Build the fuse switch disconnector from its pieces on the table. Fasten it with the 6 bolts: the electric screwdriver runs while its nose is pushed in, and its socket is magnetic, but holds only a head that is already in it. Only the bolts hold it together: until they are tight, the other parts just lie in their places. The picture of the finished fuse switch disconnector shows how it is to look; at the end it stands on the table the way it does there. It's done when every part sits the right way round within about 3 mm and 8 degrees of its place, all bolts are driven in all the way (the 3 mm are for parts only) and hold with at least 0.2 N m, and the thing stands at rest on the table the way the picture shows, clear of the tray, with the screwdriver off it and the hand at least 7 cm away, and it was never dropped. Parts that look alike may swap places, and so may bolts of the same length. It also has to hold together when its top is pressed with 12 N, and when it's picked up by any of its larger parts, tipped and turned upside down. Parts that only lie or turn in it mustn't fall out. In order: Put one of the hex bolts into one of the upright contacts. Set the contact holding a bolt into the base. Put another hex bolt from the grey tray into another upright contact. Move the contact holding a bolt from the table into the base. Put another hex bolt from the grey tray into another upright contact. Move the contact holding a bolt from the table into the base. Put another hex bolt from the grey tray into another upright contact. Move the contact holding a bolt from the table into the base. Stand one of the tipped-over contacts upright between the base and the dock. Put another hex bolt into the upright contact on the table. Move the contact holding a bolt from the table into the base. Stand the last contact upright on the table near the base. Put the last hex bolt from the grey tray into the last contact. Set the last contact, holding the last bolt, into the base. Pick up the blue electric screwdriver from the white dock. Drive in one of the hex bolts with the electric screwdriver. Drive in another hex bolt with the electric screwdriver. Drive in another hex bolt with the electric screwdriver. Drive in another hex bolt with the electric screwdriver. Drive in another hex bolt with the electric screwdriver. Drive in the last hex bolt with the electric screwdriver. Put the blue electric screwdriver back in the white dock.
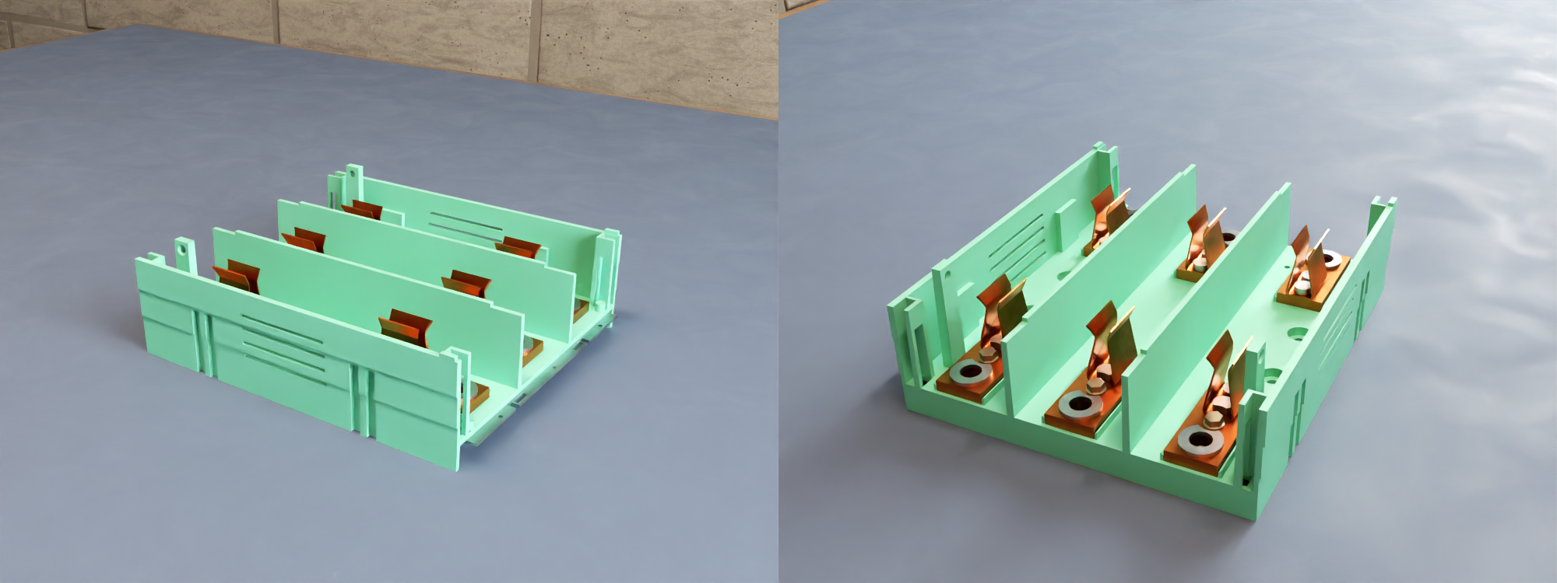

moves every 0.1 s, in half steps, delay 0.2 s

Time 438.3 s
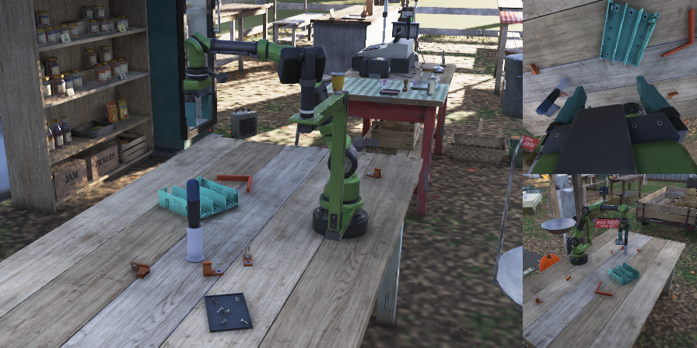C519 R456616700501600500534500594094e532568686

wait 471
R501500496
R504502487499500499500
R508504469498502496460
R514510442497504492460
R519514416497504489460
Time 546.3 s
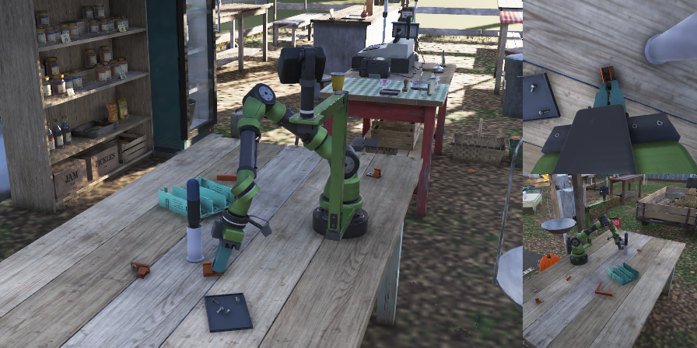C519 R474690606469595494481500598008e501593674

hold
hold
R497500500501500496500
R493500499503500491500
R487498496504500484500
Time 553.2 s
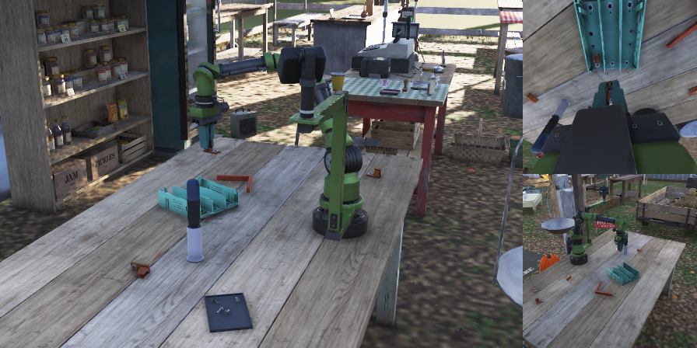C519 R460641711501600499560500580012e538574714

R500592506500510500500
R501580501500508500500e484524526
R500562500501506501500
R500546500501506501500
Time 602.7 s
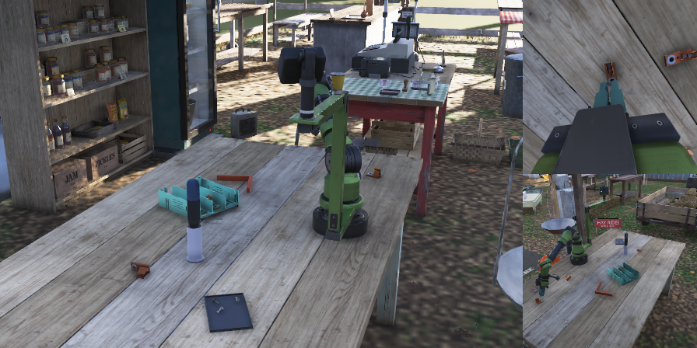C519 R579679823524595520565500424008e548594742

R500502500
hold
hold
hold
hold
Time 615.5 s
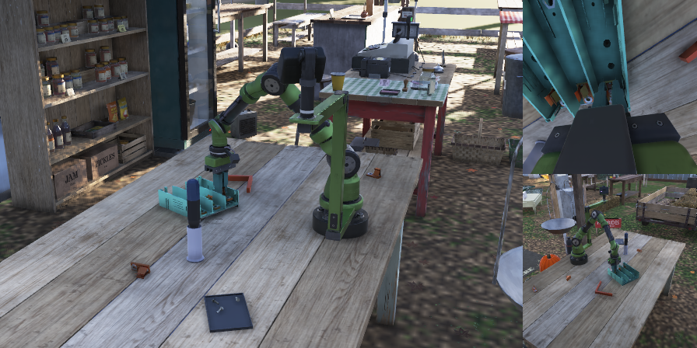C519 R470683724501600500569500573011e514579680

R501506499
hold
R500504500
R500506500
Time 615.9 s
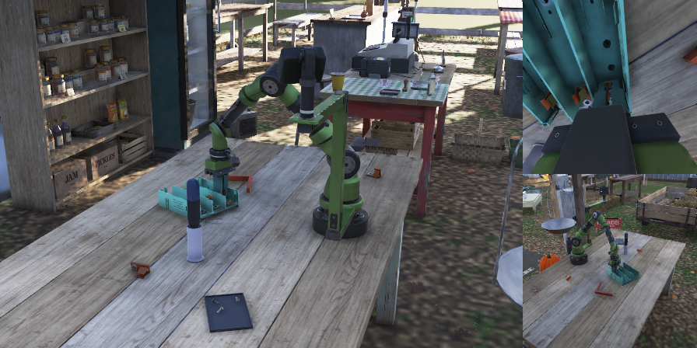C519 R470685724500600500569500573011e513580680

hold
R501502499
hold
hold
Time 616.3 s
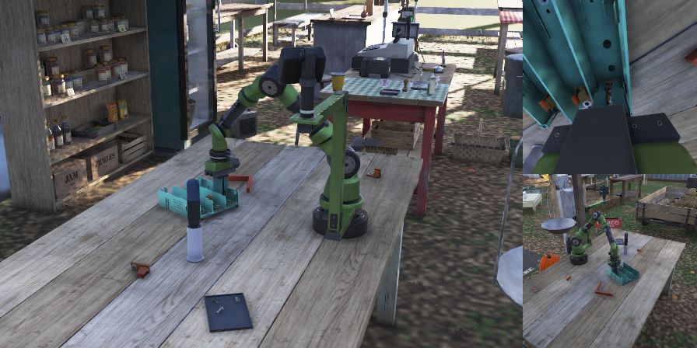C519 R470686724500600500569500573011e512580681

hold
hold
hold
hold
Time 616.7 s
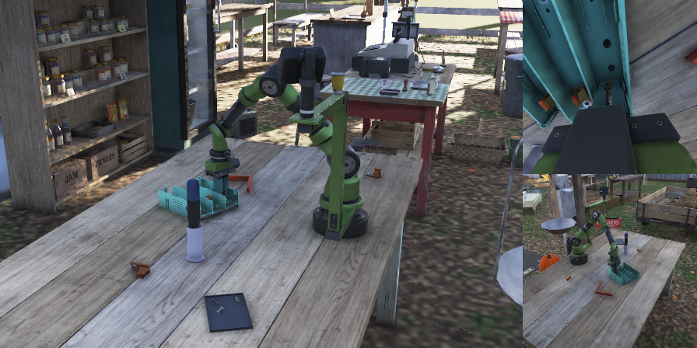C519 R470686724500600500569500573011e513580680

hold
hold
hold
hold
hold
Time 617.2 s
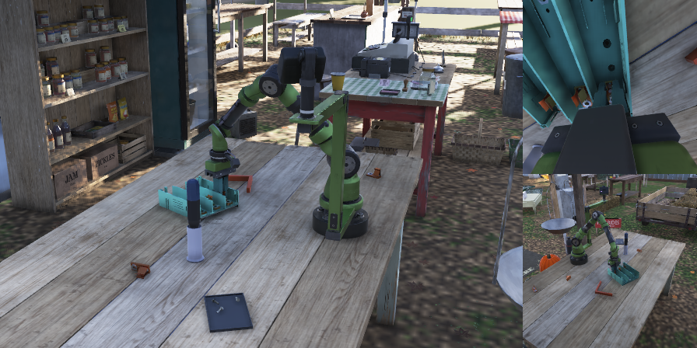C519 R470686724500600500569500573011e513580680

hold
R500498500
R500496500
hold
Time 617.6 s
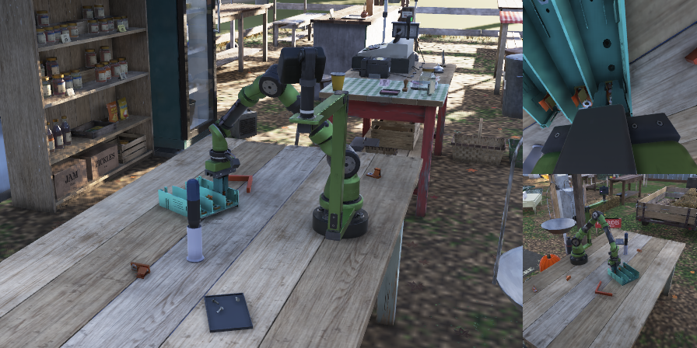C519 R470686724500600500569500573011e513580680

R499500501
hold
R500502500
R501502499
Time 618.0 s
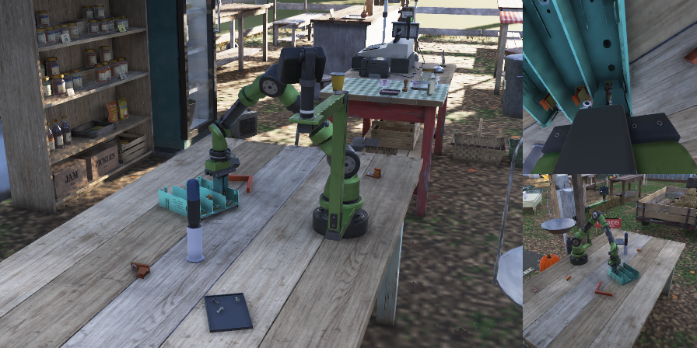C519 R470686724500600500569500573011e513580680

hold
hold
hold
hold
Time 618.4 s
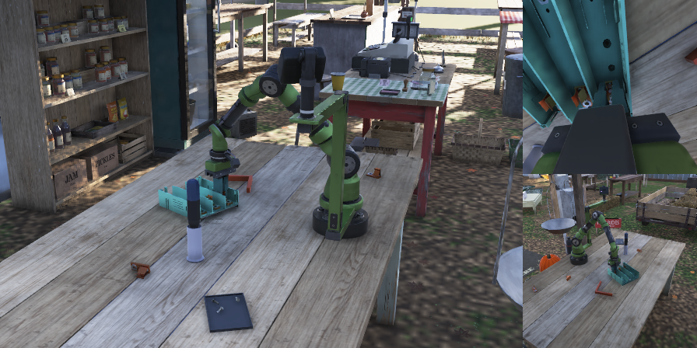C519 R470686724500600500569500573011e513580681

hold
hold
hold
hold
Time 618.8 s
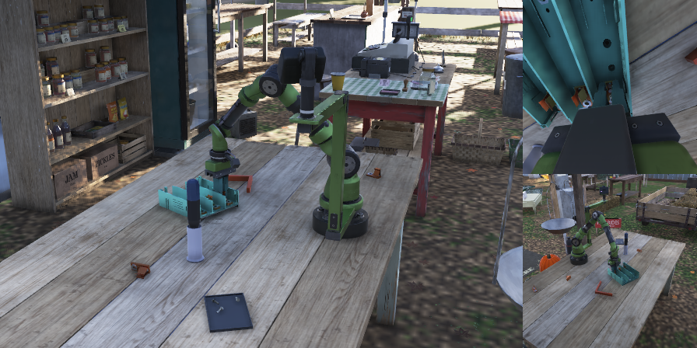C519 R470686724500600500569500573011e513580681

hold
hold
hold
hold
hold
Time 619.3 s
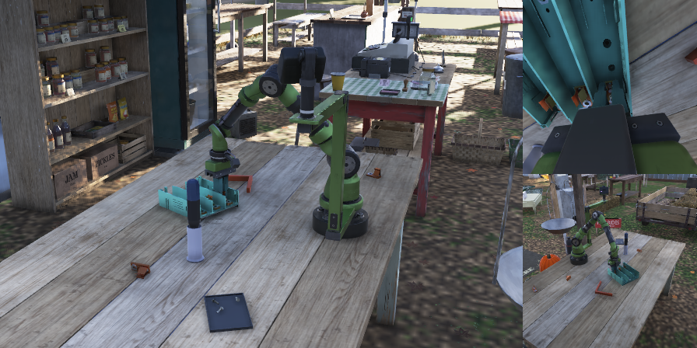C519 R470686724500600500569500573011e513580681

hold
R500498500
hold
R499498501
hold
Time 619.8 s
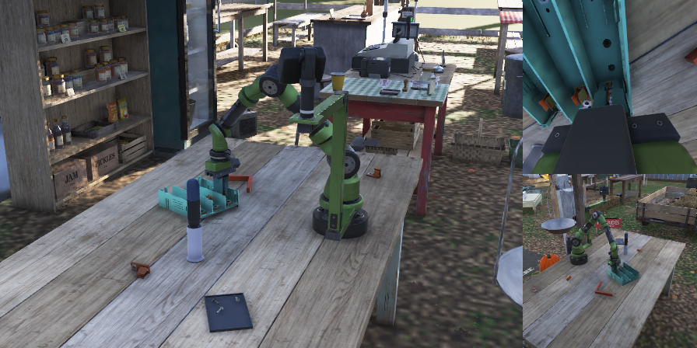C519 R470686724500600500569500573011e513580680

R500500500
R500502500
hold
R501502501
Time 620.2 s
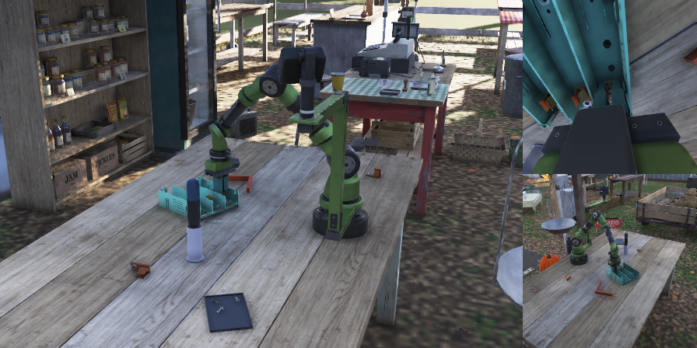C519 R470686724500600500569500573011e513580681

hold
hold
hold
hold
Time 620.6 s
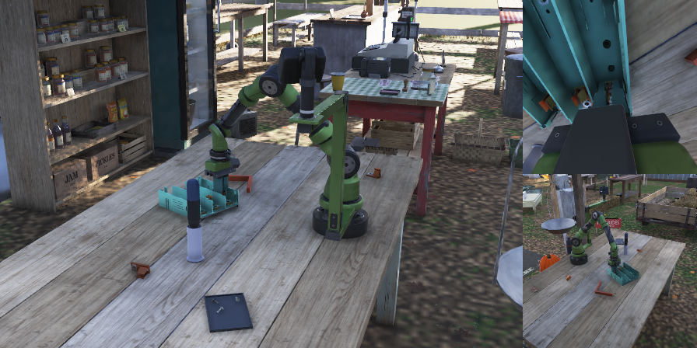C519 R470686724500600500569500573011e513580681

hold
hold
hold
hold
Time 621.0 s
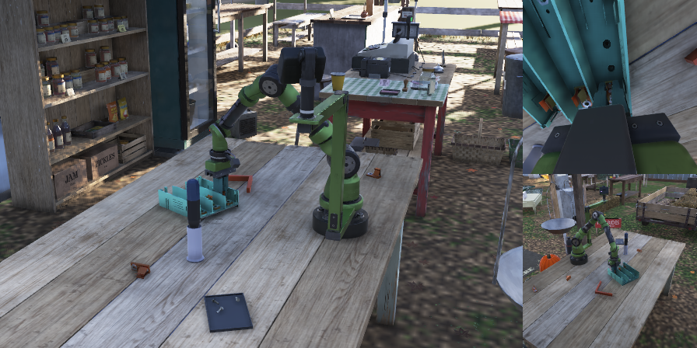C519 R470686724500600500569500573011e513580681

hold
hold
R500500500500500500514
R500502500500500500510
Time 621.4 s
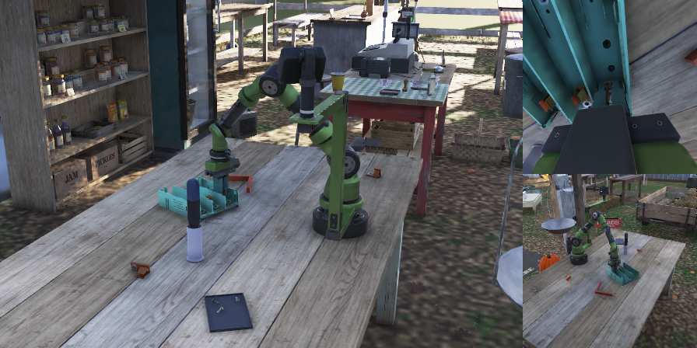C519 R470686724500600500569500573011e513580681

hold
hold
hold
hold
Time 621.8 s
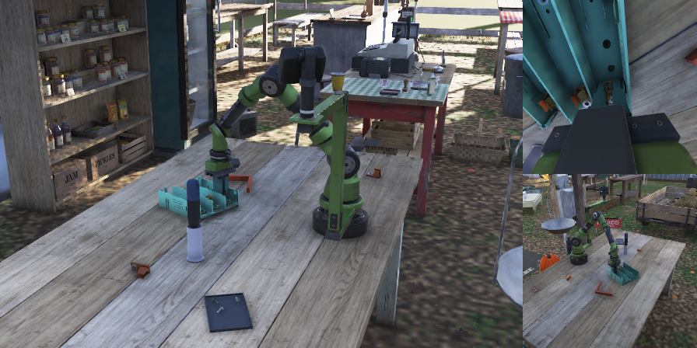C519 R470686724500600500569500573021e513580681

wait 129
R500498500
R500490500
R500480500
R500464500
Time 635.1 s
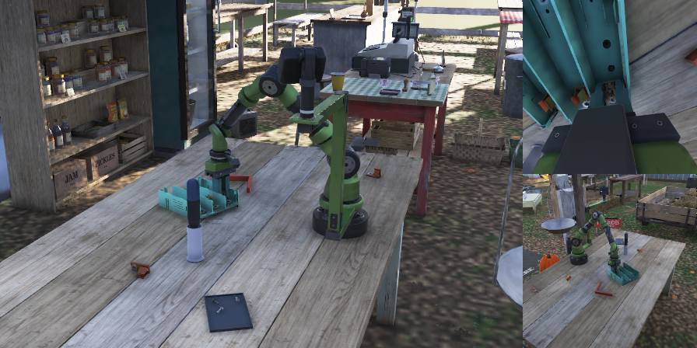C519 R470686724500600500569500573021e512580681

R499448499
R499436499
R500426500499498499506
R501412496496498496500
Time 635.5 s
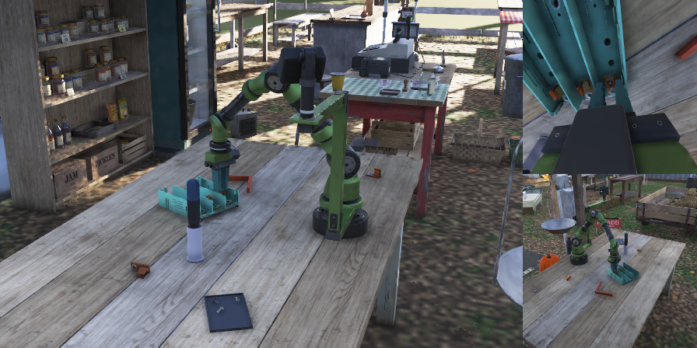C519 R470677724500600500569500573021e516577680

R503400489496498493500
R504404467494500492500
R503418442493500493500
R502436419493498493500e535484478
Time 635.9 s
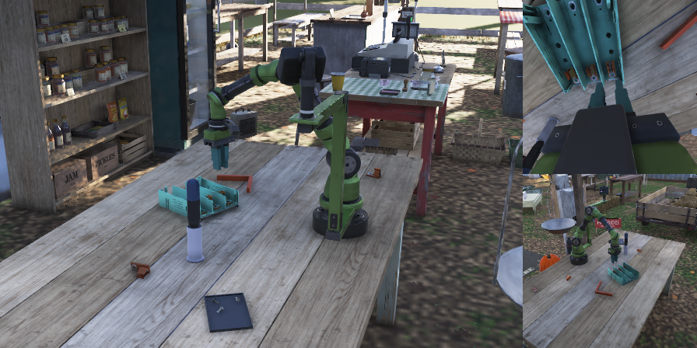C519 R470657722503600498568500573027e525572679

R505452402494498492500
R506466392494498492500
R506476390491498492500
R505482391491498492500
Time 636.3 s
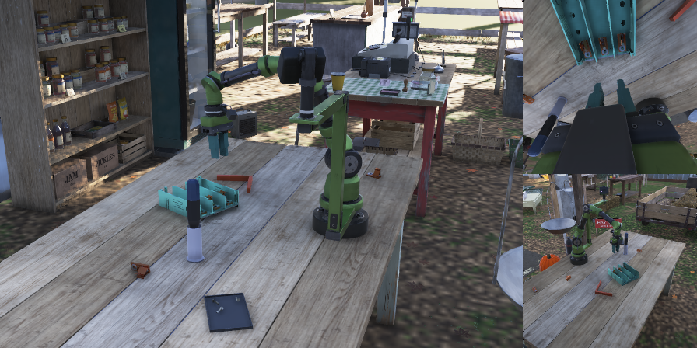C519 R471644704508599493567500574027e533568675

R505488391493498490500
R506492392493498490500
R508492394491500492500
R508494394491500492500
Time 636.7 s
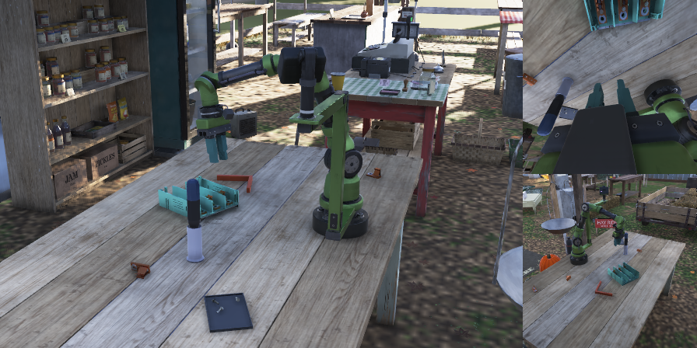C519 R472641680515598488566499575027e537566672

R508498394491498492500
R506500392491498492500e487506488
R505500391490498490500
R506500390490498490500
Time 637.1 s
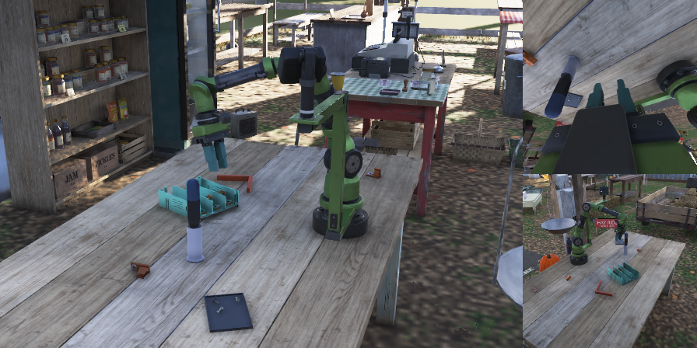C519 R473640657521596482565499576027e537567668

R509504387491498492500e478514479
R506506390491498492500
R503506392491500492500e470520477
R505508391493498490500
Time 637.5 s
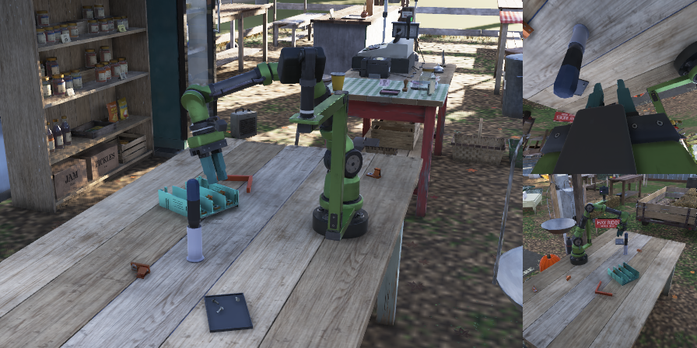C519 R474640633528593477564500577027e533569664

R503508390493498490500e464530468
R503512390491500492500
R503514392491500492500e464538465
R506520392493498493500e461542468
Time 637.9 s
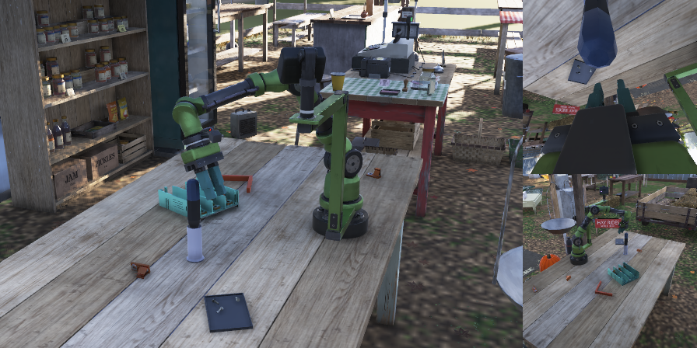C519 R475642609535590473563499578027e526575657

R508526394493500493500
R509534398493500493500e462554464
R508542402493498493500
R504558418491500495500e461566468
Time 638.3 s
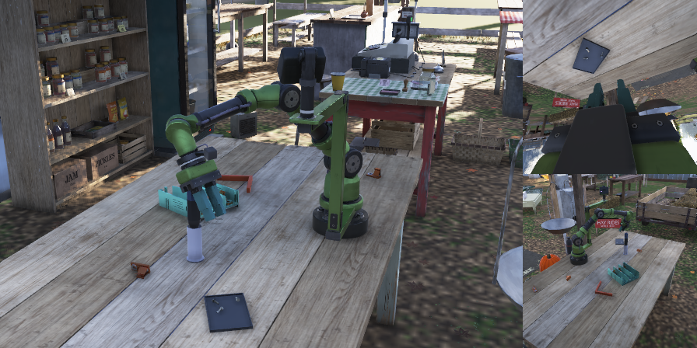C519 R476647586541586469562499578027e518585649

R504578435493500493500
R499590458493500493500
R497594475493500496500
R497586489494500497500
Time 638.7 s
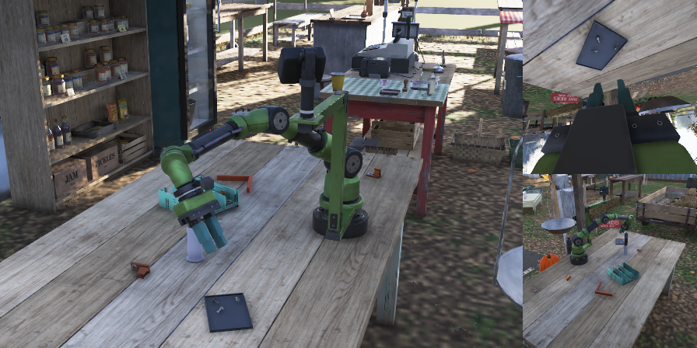C519 R478661570546582466561499579027e510599642

R497576497497500497500
R500560500497500497500
R500544500
R500530500
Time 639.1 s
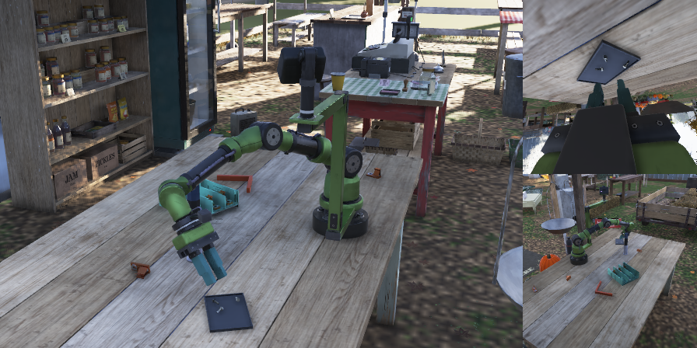C519 R477679567549579463561499579027e505609639

R500520500
R500510500
hold
hold
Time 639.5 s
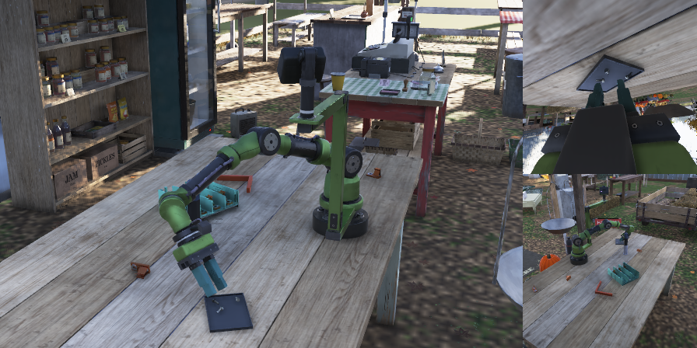C519 R478685567549579462561500579027e504612638

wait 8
R500502500500500500489
R499506501
R499512501500502500500
R497516500
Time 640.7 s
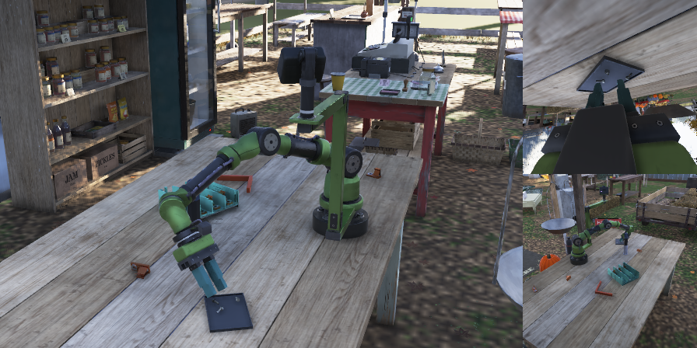C519 R478685567549579462561500579027e504612638

R499520499
R499516499
R500512500
R500508500
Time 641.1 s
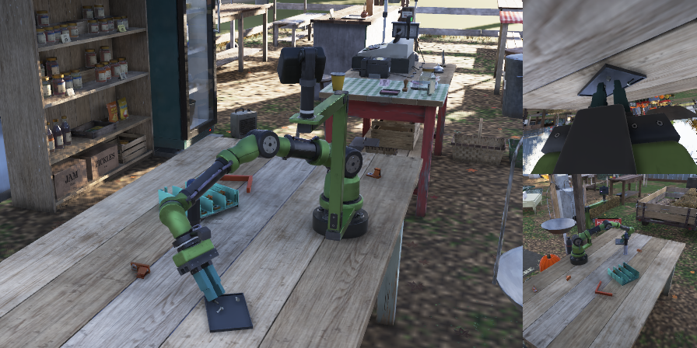C519 R477688567548579462562500579016e503614638

hold
R499502499
R497500500500502500483
hold
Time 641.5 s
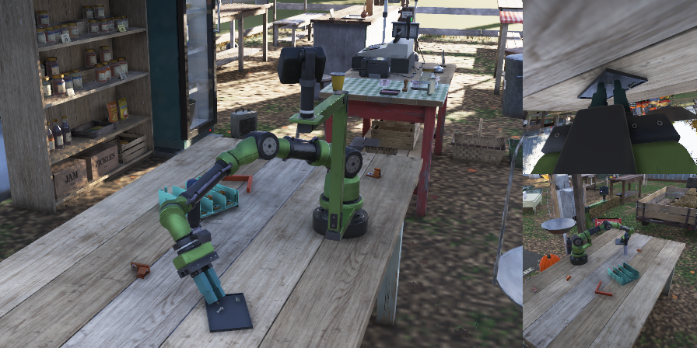C519 R477690567548579462562500579016e503615638

R500500500500500500500
hold
hold
hold
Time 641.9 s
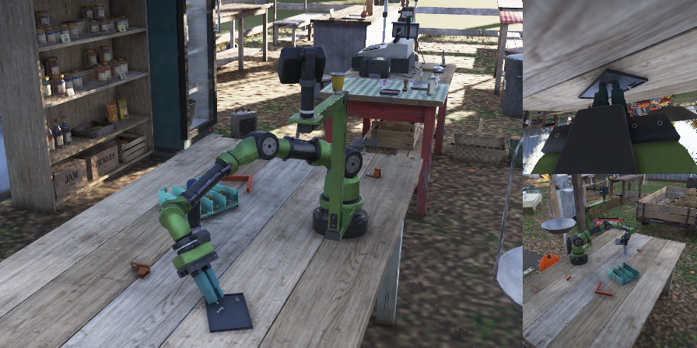C519 R477690567548579462562500578008e503615638

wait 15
R501492501
R503480500
R510468493
R519464485
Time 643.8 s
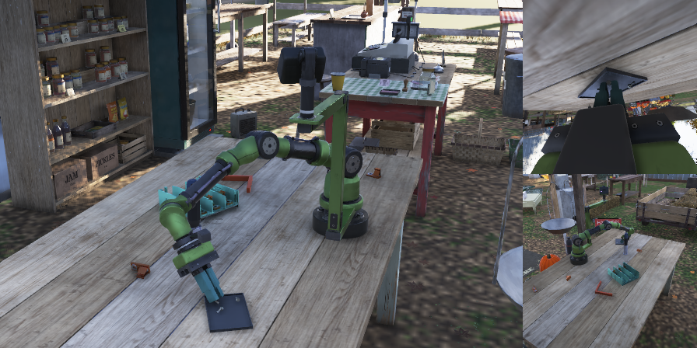C519 R477689567548579462562500578008e503615638

R531476477500498500500
R539492471e508490494
R539504471
R532506475
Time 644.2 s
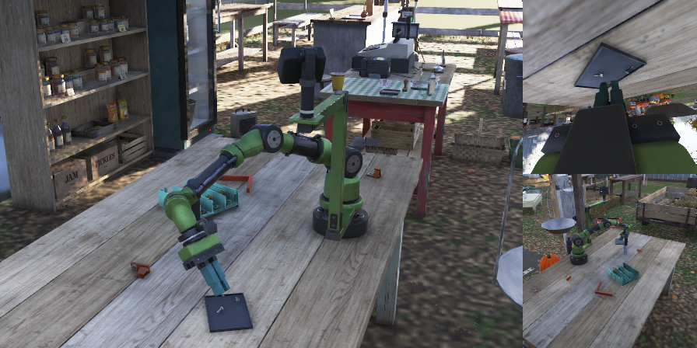C519 R482683563548579462562500579008e506610637

R526510481499498499500e501504496
R519512485
R511516494e493510502
R506518497
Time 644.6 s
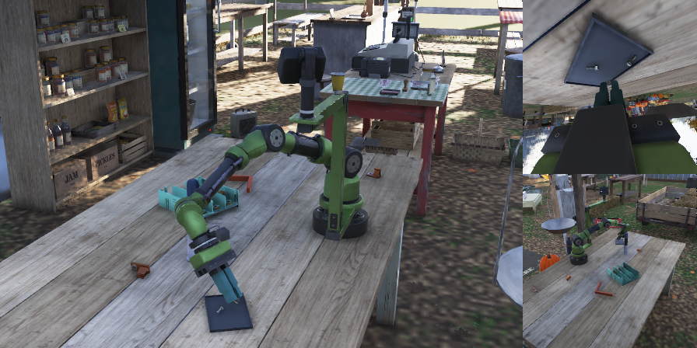C519 R489685559549579462561500579008e507610636

R500518500
R500516500
R500510500
R500506500
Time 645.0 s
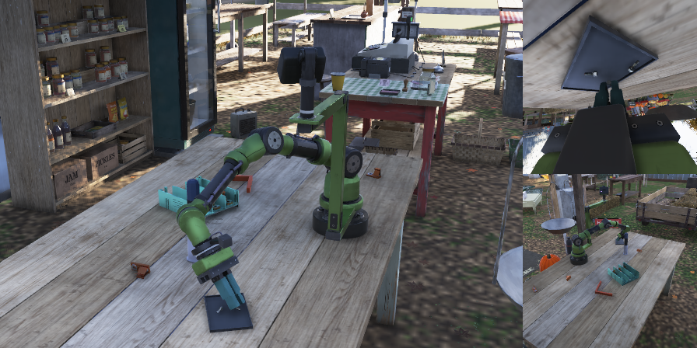C519 R490688558549578462561500579008e506612636

hold
R500500500500500500514
R500500500500500500509
hold
hold
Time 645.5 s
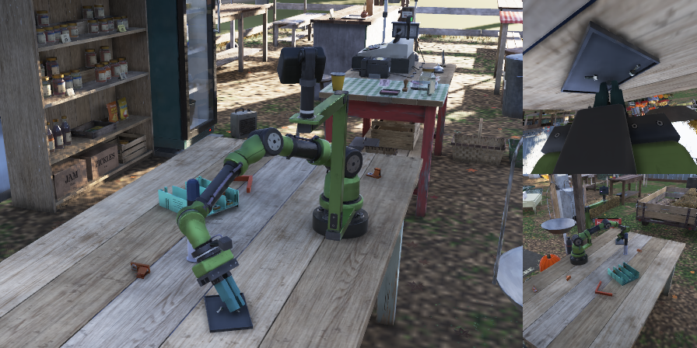C519 R490690558549579462561500579008e506613636

hold
hold
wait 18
R500500500498500496500
R500498500494498492500
